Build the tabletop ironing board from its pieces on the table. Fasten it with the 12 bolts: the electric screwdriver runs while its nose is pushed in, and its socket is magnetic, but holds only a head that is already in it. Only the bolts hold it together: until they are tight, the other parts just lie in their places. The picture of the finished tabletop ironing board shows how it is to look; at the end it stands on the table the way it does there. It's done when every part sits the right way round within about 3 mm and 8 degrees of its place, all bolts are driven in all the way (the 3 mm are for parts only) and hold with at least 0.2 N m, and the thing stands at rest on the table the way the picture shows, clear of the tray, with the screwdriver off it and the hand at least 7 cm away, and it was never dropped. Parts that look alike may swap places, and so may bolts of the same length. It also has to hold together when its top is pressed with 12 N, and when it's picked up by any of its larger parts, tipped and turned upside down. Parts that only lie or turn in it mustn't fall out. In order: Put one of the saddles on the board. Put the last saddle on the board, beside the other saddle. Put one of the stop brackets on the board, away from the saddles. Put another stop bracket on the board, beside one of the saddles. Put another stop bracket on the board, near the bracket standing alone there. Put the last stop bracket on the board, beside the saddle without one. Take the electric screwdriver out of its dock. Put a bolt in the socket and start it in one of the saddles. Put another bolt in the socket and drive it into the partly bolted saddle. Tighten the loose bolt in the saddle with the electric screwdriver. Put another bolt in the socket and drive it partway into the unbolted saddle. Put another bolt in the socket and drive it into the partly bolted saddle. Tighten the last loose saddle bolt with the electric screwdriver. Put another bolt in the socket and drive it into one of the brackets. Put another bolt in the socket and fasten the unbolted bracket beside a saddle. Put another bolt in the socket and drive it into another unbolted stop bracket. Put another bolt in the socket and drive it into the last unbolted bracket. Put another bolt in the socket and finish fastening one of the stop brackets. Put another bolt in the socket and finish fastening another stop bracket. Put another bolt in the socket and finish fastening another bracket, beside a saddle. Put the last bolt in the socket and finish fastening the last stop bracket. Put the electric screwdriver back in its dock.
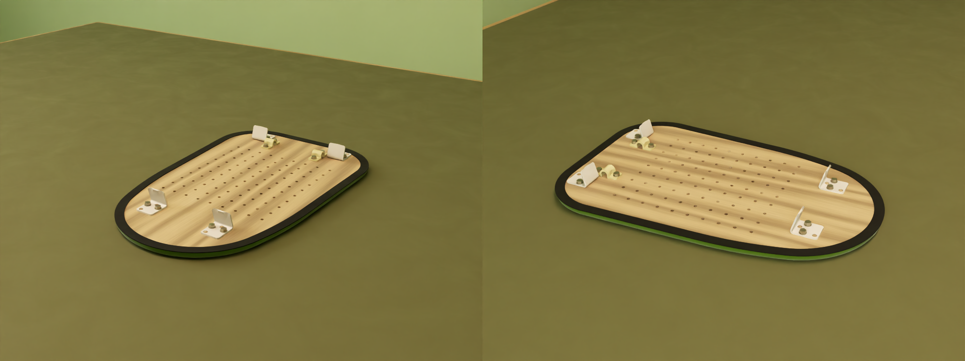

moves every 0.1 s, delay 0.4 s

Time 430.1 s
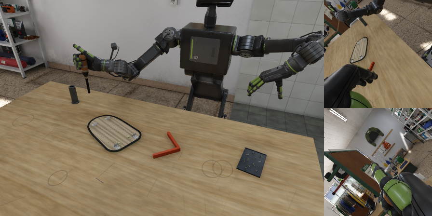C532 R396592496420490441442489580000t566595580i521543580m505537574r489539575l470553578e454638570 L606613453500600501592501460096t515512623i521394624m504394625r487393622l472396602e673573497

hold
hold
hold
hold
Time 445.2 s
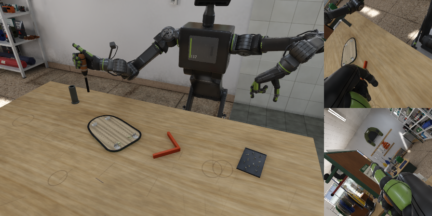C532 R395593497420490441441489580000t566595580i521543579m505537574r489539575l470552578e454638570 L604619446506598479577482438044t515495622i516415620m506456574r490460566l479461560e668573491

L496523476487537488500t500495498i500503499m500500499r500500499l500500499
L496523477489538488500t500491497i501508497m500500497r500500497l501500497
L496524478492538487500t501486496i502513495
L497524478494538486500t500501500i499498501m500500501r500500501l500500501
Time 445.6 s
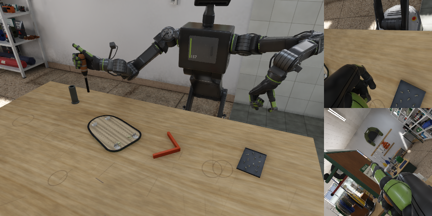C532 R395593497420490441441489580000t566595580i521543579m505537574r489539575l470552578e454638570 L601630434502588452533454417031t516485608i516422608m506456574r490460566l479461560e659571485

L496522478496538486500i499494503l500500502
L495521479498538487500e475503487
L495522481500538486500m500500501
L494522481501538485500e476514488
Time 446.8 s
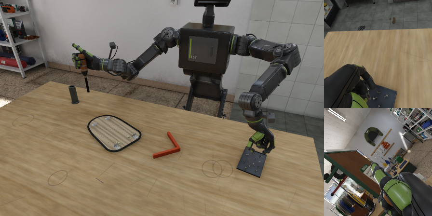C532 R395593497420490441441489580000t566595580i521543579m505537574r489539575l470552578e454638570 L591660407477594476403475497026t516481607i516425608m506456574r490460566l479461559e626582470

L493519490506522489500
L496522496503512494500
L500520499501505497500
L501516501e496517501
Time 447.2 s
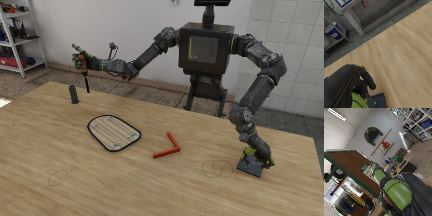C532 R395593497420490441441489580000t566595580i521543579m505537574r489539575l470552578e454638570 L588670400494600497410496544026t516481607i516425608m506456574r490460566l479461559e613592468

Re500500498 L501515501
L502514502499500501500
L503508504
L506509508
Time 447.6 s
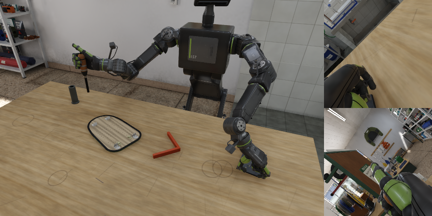C532 R395593497420490441441489580000t566595580i521543579m505537574r489539575l470552578e454639570 L586679399501600501416500554026t516481607i516425608m506456574r490460566l479461559e608599469

L504502505
hold
hold
hold
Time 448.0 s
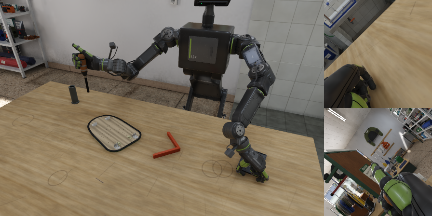C532 R395593497420490441441489580000t566595580i521543579m505537574r489539575l470552578e454638570 L588684400500600500416500554026t516481607i516425608m506456574r490460566l479461559e609601469

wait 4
L502500502
L503500504
L504500505i499499501
L505499505e506502500
L505499505
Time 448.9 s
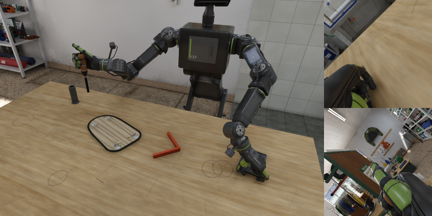C532 R395593497420490441441489580000t566595580i521543579m505537574r489539575l470552578e454638570 L588684401500600500416500554026t516481607i517425607m506456574r490460566l479461559e610601469

L504499505i499499500
L504500506
L504499506
L506499508
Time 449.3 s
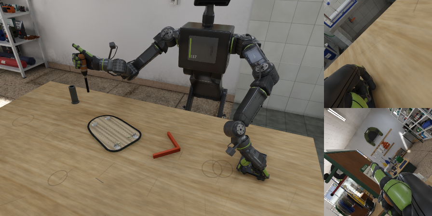C532 R395593497420490441441489580000t566595580i521543579m505537574r489539575l470552578e454638570 L589683402500600500416500554026t516481607i516424608m506456574r490460566l479461559e613600469

L508499510t498501500
L510499513
L510500516
L512501518t496501500
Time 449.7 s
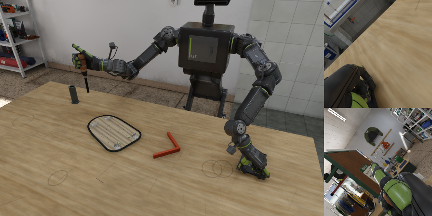C532 R395593497420490441441489580000t566595580i521543579m505537574r489539575l470552578e454638571 L590683404500600500416500554026t518481607i516424608m506456574r490460566l479461559e615599469

L513501520t495502500
L513502522t494502500
L514504523t493502500e519503503
L514504523t492502500i499501500
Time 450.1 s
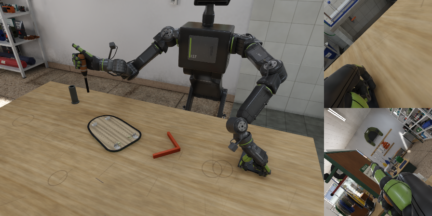C532 R395593497420490441441489580000t566595580i521543579m505537574r489539575l470552578e454638571 L593683408499600500416500554026t520481606i516424608m506456574r490460566l479461559e621596469

L516504524
L516504524t491502500
L516504523t491502499
L515504522t490502499
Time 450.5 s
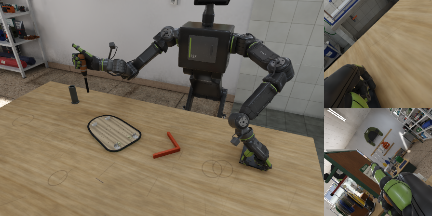C532 R395593497420490441441489580000t566595580i521543579m505537574r489539575l470552578e454637571 L597682415499600499416500554026t520481607i516424608m506456574r490460566l479461559e629595469

L513504520t490502499
L511504517t490502499
L510504514
L508504511i500500499
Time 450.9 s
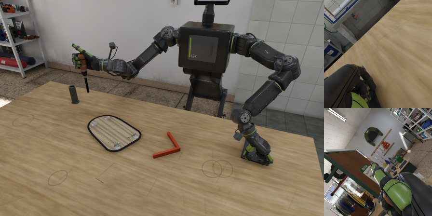C532 R395593497420490441441489580000t566595580i521543579m505537574r489539575l470552578e454638571 L601682422499600499416500554026t519482607i516425608m506456574r490460566l479461559e636593471

hold
Lt496500499i500499500
L504504504i500500501
Lt497500499
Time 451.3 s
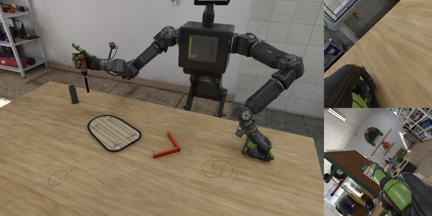C532 R395593497420490441441489580000t566595580i521543579m505537574r489539575l470552578e454638571 L604682426499600500415500553027t514483607i516425608m506456574r490460566l479461559e639593472

Lt498500499
hold
Lt499500499
Lt499500499
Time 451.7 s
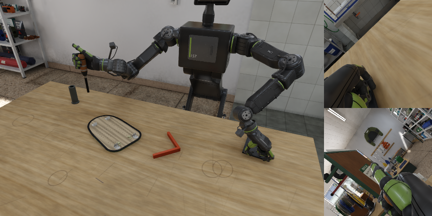C532 R395593497420490441441489580000t566595580i521543579m505537574r489539575l470552578e454638571 L604682426499600500416499554027t514483606i516425608m506456574r490460566l479461559e639593472

Lt499500499
Lt499500499
Lt500500499
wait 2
Lt500501499
hold
Lt500501500
hold
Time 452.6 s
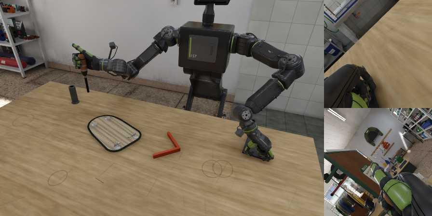C532 R395593497420490441441489580000t566595580i521543579m505537574r489539575l470552578e454638571 L604683427499600500416500554025t517481606i516425608m506456574r490460566l479461559e639593472

Lt500502500
hold
Li500499499
hold
hold
Lt498501500
hold
hold
Li500500501
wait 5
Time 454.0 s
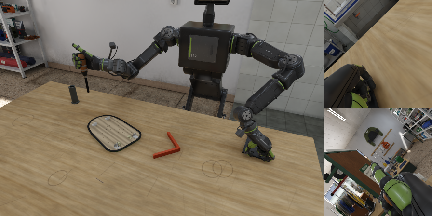C532 R395593497420490441441489580000t566595580i521543579m505537574r489539575l470552578e454638571 L605683426500600500416500554026t518482606i516425608m506456574r490460566l479461559e639593472

hold
Li499501500
hold
hold
hold
Li500500499
hold
hold
hold
Li500500501
Lt498500500
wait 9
Li499499499
hold
hold
hold
Li500501501
Lt497500500
Lt498498500i500502500r500500499
Lt498496500i500503499m500500497r500500497l500500498
Lt498497500
Lt498501500i500499500m500501500r500500499l500500499
Lm500500502r500500502l500500502
Lt497503501
Lm500500501
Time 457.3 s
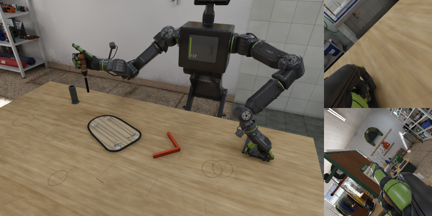C532 R395593497420490441441489580000t566595580i521543579m505537574r489539575l470552578e454638571 L604683426500600500416500554023t518480606i517427607m506456572r490460564l479461558e639593472

hold
Lt496502500
hold
Lt495502500
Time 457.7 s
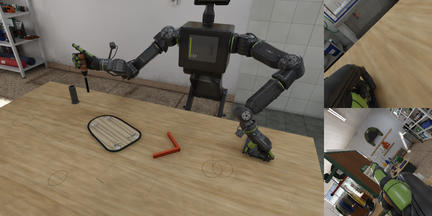C532 R395593497420490441441489580000t566595580i521543579m505537574r489539575l470552578e454638571 L605683426500600500416500554026t518481607i516425607m506457574r490460566l478461560e639593472

Lt496502500
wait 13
Lt497502499
hold
hold
hold
hold
hold
hold
hold
hold
hold
hold
Lt498502499
hold
hold
hold
L498497497
L495491491t498501499
L496477491500497501500t499498500i500502500l501500499
L500465497499493502500t501495499i501504499m500500497r500499498l501499498
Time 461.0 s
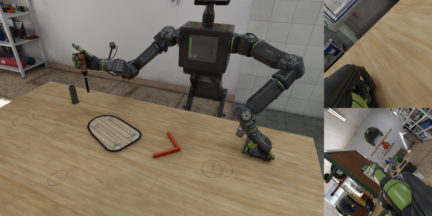C532 R395593497420490441441489580000t566595580i521543579m505537574r489539575l470552578e454638571 L605683426500600500416500554026t518482606i516425607m506457574r490460566l478461560e639593472

L503471503499483505500t501491499i501509498r500500497l501500497
L506487508499472508500t501489498i501511497m500500497r500500497
L507498509498465510500t501488497i501511496m500500497r500500497l500500498
L508500510498462510500t502488497i502510497m500500497r500500497l500500498
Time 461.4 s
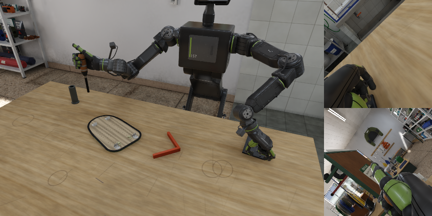C532 R395593497420490441441489580000t566595580i521543579m505537574r489539575l470552578e454638571 L603675423499600500413499550023t516480606i517427607m506457573r490460565l479461559e639590472

L508500510499461509500t501491498i501508498m500500497r500500497l501499498
L507499511499460508500t501494499i501505500m500500497r500500497l501499498
L506499511499460506500t500498500i500503501m500500497r500499497l500499498e503503501
L505498510500460505500t500506504i499494505m500500507r500500506l500501505
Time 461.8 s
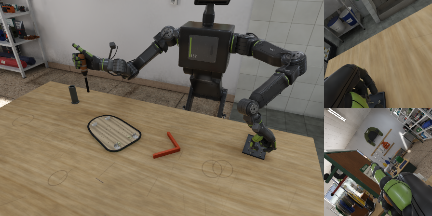C532 R395593497420490441441489580000t566595580i521543579m505537574r489539575l470552578e454638571 L605672427486599494401487504003t517466603i519440603m506457569r490460561l479461556e642591473

L504498510501460504500m500500505r500500505l500501504
L504499511501460503500i499496503m500500504
L504500511502460501500m500500502r500500502l500500502
L505499511503459501500t499500500m500499503
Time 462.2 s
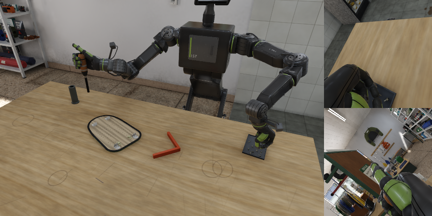C532 R395593497420490441441489580000t566595580i521543579m505537574r489539575l470552578e454638570 L608672430484597483418477448000t518462603i519444605m506457567r491460560l479460554e644592474

L504499510504459500500m500500502
L504498509506460499500m500499502
L504498508507461499500m500500501e504502502
L504499508508461499500
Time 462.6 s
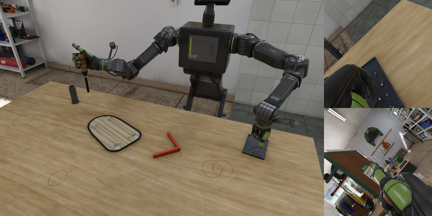C532 R395593497420490441441489580000t566595580i521543579m505537574r489539575l470552578e454638570 L610672434493597479463478410004t518467606i518439608m506457573r491460565l479461559e647595475

L503498507509460498500t501500500
L503497506510461498500
L503502506510464498500
L503509505509468499500
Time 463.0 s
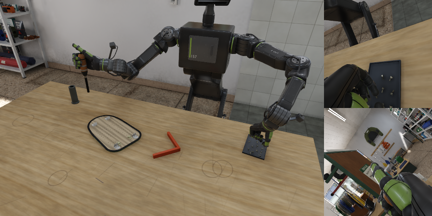C532 R395593497420490441441489580000t565595580i521543579m505537574r489539575l470552578e454638570 L612671438506599488520488403003t517466606i518439608m506457574r491460565l479461559e649596476

L502514504506480499500
L501516503502492500500
L499511503
L500504502
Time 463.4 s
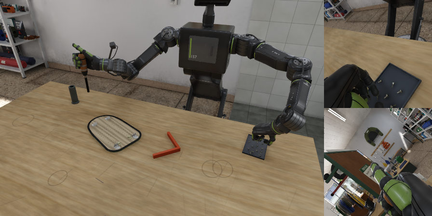C532 R395593497420490441441489580000t566595580i521543579m505537574r489539575l470552578e454638570 L613673441510599508568499426004t518467606i518439608m506457574r491460565l479461559e653600478

L500500501
hold
hold
hold
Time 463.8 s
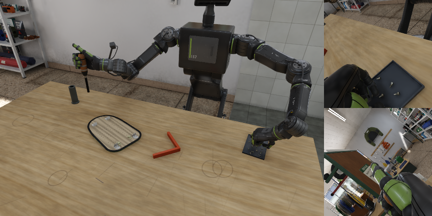C532 R395593497420490441441489580000t566595580i521543579m505537574r489539575l470552578e454638570 L613678442510599511573500431004t518467606i518439608m506457574r491460565l479461559e653602478

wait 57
L498501503500495500500
L494505505500488500500
L494507505500488500500
L496505503500494500500
L499504501500498500500
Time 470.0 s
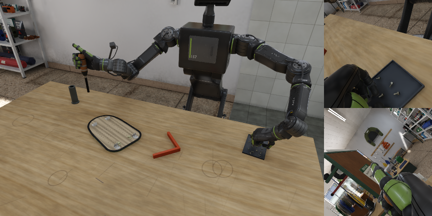C532 R395593497420490441441489580000t566595580i521543579m505537574r489539575l470552578e454638570 L613678442510599511574500433004t518467606i518439608m506457574r491460565l479461559e653602479

L500504500
L501504501
L500503501
L500502501
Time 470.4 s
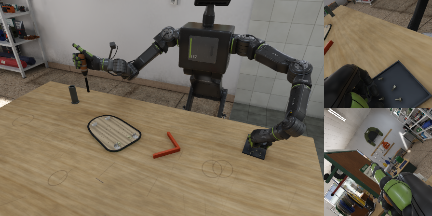C532 R395593497420490441441489580000t566595580i521543579m505537574r489539575l470552578e454638570 L611681443509599512581500442004t518467606i518439608m506457574r491460565l479461559e655603480

L499502500
hold
Lt499500501
Li500500501
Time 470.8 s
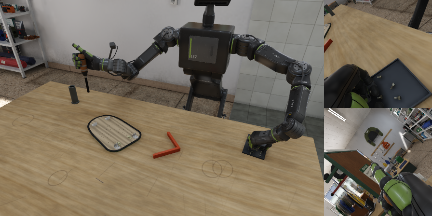C532 R395593497420490441441489580000t566595580i521543579m505537574r489539575l470552578e454638570 L611683443509599512581500442004t518467606i518439608m506457574r491460565l479461559e654604479

hold
hold
hold
hold
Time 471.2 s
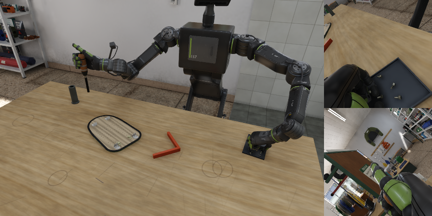C532 R395593497420490441441489580000t566595580i521543579m505537574r489539575l470552578e454638570 L611683443509599512582500442002t518466606i518440608m506457574r491460565l479461559e654604479

Li499501501
Lt500499500i500501500
Lt500497499i500504499m500500497r499499498l500500498
Lt501495498i501504498r500500497
Lt500496498m500500497r500500497l501500497
Li500502499m500500497r500500497
Li500502500m500500497r500500497l501499498
Lt500499500m500500497r500500497l500500498
Lt500499500m500500497r500500497l500500498
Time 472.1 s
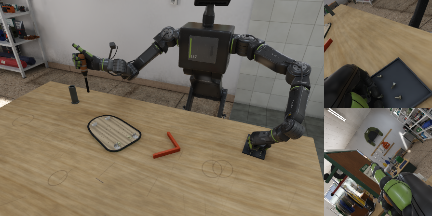C532 R395593497420490441441489580000t566595580i521543579m505537574r489539575l470552578e454638570 L610683443509599512581500442000t518462605i519444606m506457572r490460563l479461558e654604479

Lt500498500i500502500m500500497l500500498
Lt500498500m500500497r500499498l500499498
Lt500498500m500500497l500499498
Lt500497500i500502500m500499498r499499498
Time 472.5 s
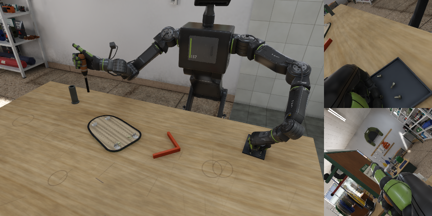C532 R395593497420490441441489580000t566595580i521543579m505537574r489539575l470552578e454638570 L611684443509599512581500442000t518461604i519446606m507457568r491460560l479460555e654604479

Lm500499498r499499499l500499499
Li500503499m500499499l500499499
Lm500499499r500498499
Lt501497498
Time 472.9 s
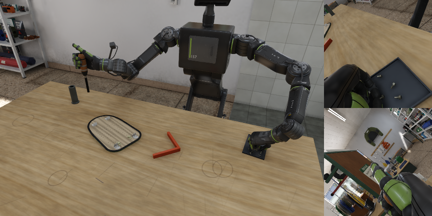C532 R395593497420490441441489580000t566595580i521543579m505537574r489539575l470552578e454638570 L611683443509599512581500442000t518460605i519447606m507457564r491459558l479459552e654604479

hold
L500500501
hold
L500500502t500497499
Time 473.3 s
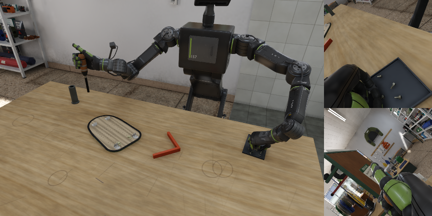C532 R395593497420490441441489580000t566595580i521543579m505537574r489539575l470552578e454638570 L611683443509599512581500442000t518459605i519447607m507455563r490458556l478458551e654604479

hold
hold
hold
hold
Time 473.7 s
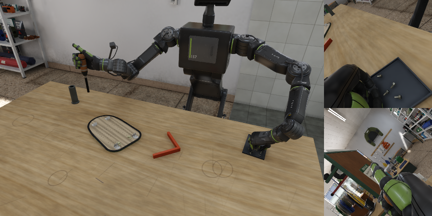C532 R395593497420490441441489580000t566595580i521543579m505537574r489539575l470552578e454638570 L611683443509599512581500442000t518459605i519448606m507455562r490457556l478458551e654604479

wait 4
L500499501t500498500i500502500
L500497501i500501500m500500501
L501494501t500499500m500500502r500500501l500500501
L502490501t500498499m500501502
L502487501m500501502r500501502l501501502
L501486501t500499499m500501502
L500488501i500501500m500500502r500501502
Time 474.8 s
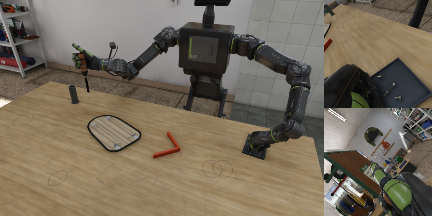C532 R395593497420490441441489580000t566595580i521543579m505537574r489539575l470552578e454638570 L610683443509599512581500442000t518458606i519448607m507455563r490457556l478458551e654604479

L500493501l500500501
Lm500500501
Lm500500501
hold
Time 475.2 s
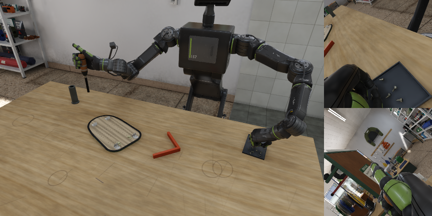C532 R395593497420490441441489580000t566595580i521543579m505537574r489539575l470552578e454638570 L611678443509599512581500442000t518458606i519448607m507456565r490458558l479459553e656602480

hold
Lr500500501
Lm500500501
hold
hold
Ll500500501
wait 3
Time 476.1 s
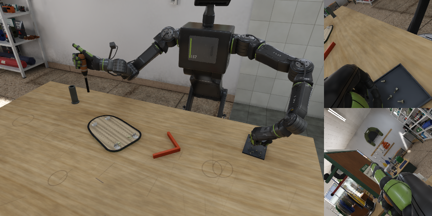C532 R395593497420490441441489580000t566595580i521543579m505537574r489539575l470552578e454638570 L611677443509599512581500442000t518459606i519448607m507456568r490458560l478459555e656601480

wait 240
L501497501500504500500t500499500
L502493503499510500500t500501500i500499500m500500502r500500502l500500501
L504491505498519500500t500505501i499494501r500502503l500500502
L508490508498530499500t500506501i499493501m500500502r500502504l501502504
L510493509499537499500t500506501i499494501m499500502r500501503
L510502509501539499500t500504500m499500502r500500502l501501503
L509509507502535499500m500500502r500499502l500500501
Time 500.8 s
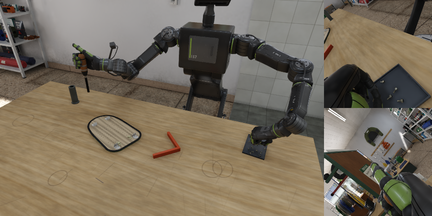C532 R395593497420490441441489580000t566595580i521543579m505537574r489539575l470552578e454638570 L612676444510599510575499434000t518459606i519447607m507456569r490459561l478459555e655601479

L507511504502526499500m500500502
L504507502501516500500m500500502
L502503502501507500500m500500502
hold
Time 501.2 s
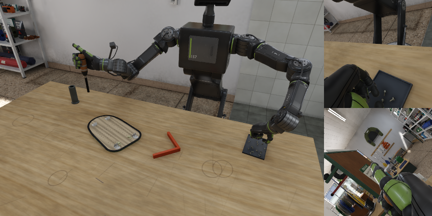C532 R395593497420490441441489580000t566595580i521543579m505537574r489539575l470552578e454638570 L616675447514599503531499405002t518466606i518440608m506456571r490460565l479461559e650601477

Lm500500501
hold
hold
hold
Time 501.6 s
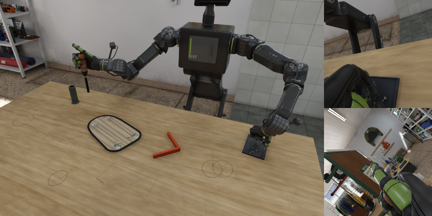C532 R395593497420490441441489580000t566595580i521543579m505537574r489539575l470552578e454638570 L617678447515599502511501401003t518466606i518440608m506457573r490460566l479461559e648601476

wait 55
L501501502500499500500
L501505503500496500500
L502507504499495500500
L502506503
L501504502500499500500
L500504501
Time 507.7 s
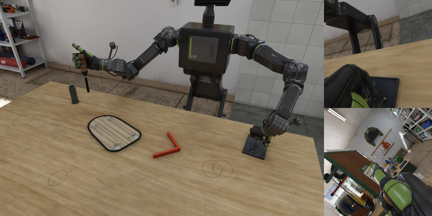C532 R395593497420490441441489580000t566595580i521543579m505537574r489539575l470552578e454638570 L617679447515599503512501401003t518467606i518440608m506457574r490460566l479461559e648602476

L500504501
L500503501
L500502501
L500503501
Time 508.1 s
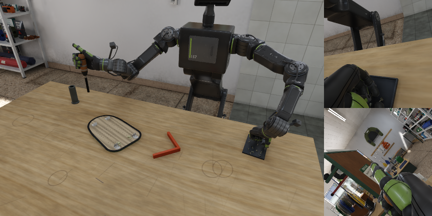C532 R395593497420490441441489580000t566595580i521543579m505537574r489539575l470552578e454638570 L618682448515599503516500401003t518467606i518440608m506457574r490460566l479461559e648603476

hold
hold
Lt499500501
hold
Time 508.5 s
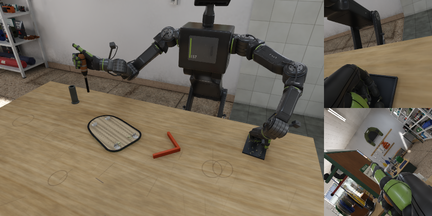C532 R395593497420490441441489580000t566595580i521543579m505537574r489539575l470552578e454638570 L618683448515599503516500401003t518466606i518440608m506457574r490460566l479461559e648604476

L501503501t498500501
hold
Lt498501501
hold
